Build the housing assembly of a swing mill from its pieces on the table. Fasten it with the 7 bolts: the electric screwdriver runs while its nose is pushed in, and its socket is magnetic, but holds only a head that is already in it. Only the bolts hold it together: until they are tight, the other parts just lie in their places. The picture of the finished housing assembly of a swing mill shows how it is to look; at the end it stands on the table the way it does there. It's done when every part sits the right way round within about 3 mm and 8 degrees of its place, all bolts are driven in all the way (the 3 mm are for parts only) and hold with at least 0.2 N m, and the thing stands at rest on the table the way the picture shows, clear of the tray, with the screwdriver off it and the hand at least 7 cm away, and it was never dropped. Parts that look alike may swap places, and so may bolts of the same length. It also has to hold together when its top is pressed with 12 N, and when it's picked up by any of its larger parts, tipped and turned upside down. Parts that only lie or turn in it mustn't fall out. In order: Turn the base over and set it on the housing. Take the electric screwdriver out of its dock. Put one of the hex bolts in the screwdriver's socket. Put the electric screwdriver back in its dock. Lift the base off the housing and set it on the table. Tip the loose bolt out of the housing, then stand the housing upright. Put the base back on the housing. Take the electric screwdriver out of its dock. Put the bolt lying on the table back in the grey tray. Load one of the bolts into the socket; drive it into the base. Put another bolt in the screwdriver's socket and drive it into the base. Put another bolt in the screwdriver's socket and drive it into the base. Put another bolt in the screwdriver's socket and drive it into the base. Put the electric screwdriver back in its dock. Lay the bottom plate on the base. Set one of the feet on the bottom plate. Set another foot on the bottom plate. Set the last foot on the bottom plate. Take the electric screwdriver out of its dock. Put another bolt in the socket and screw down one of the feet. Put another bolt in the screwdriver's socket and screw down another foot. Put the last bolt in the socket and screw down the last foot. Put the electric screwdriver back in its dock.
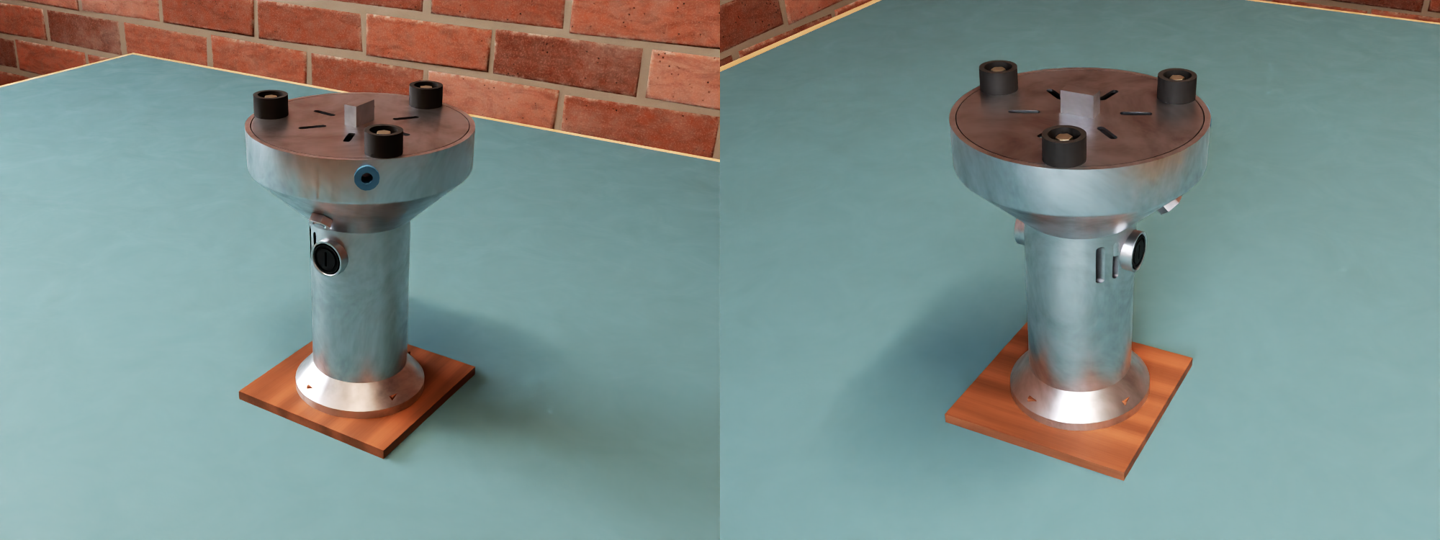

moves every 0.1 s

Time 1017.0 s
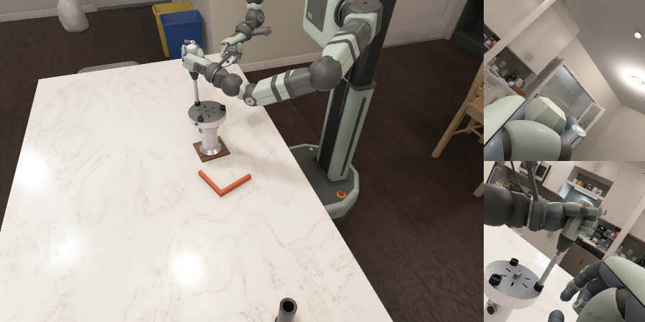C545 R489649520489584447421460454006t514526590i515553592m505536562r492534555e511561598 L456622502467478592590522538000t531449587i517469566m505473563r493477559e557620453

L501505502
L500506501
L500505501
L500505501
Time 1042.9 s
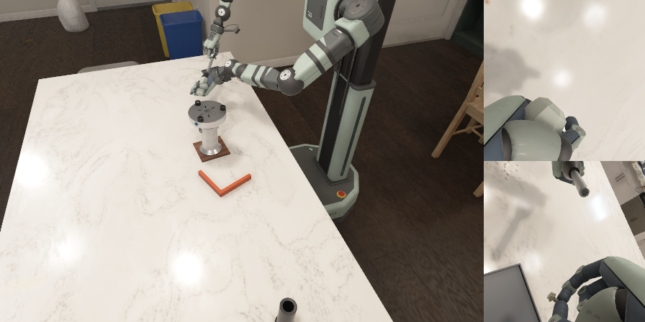C545 R466690614502600509432508427000t515536589i517547591m506538553r492536547e500576631 L444688545400493499507401491000t531449588i517469566m504473563r492477559e541651495

R506478486500527500500
R507478486500527500500
R507478486500526500500t502510494
R507479487500526500500
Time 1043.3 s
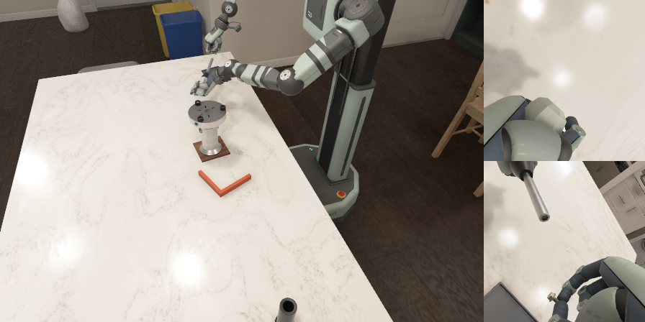C545 R468681608505600507409508460000t515536589i517547591m506538553r492536547e505565622 L444688545400493499507401491000t531449588i517469566m504473563r493477559e541651495

R507481487500524500500
R507484488500521500500 Lr499489481
R506487491500518500500 Lm501489482
R505489493500516500500
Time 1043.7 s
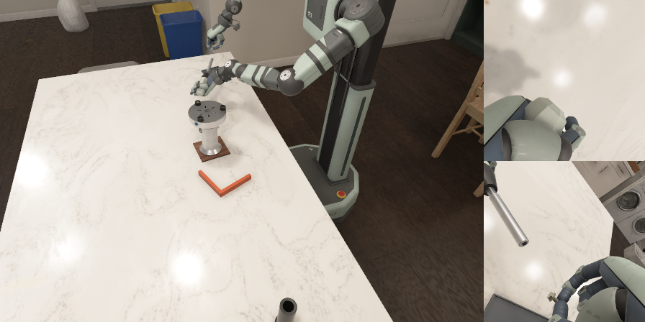C545 R470674604507600506401508490000t515536589i517547591m506538553r492536547e511558608 L444688545400493499507401491000t531449588i517469566m505473563r493477559e541651495

R504491495500512500500t503510494
R504494496500508500500
R503496497501505500500
hold
